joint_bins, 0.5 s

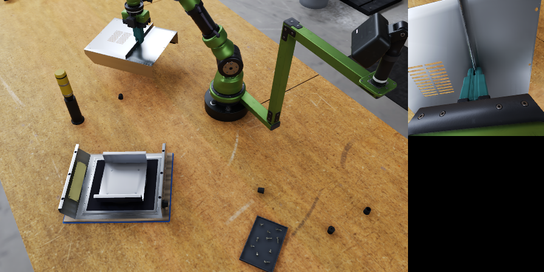R joints 29 27 -50 101 2 74 -143, 155 -380 146, -1 0 -100, -58 81 1, 2. Camera 634 804 997, -36 -55 -75, -83 56 -1

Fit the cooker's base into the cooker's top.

124 110 123 101 92 174 126 0
